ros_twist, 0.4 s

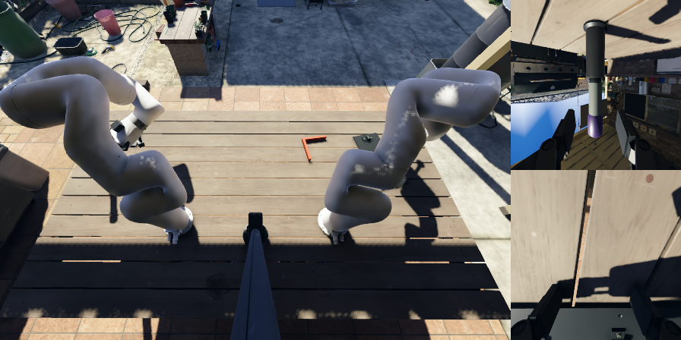R 417 -705 15, 0 0 -100, -98 -20 0, 89. L 332 618 158, -65 72 -26, -74 -67 0, 56. Camera -97 0 788, 46 0 -89, 0 -100 0

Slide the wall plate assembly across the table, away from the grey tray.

right_twist: {linear: {x: -0.002, y: 0.015, z: -0.002}, angular: {x: 0.00, y: 0.00, z: 0.00}}
right_gripper: {position: 0.089}
left_twist: {linear: {x: 0.000, y: 0.000, z: 0.000}, angular: {x: 0.00, y: 0.00, z: 0.00}}
left_gripper: {position: 0.056}
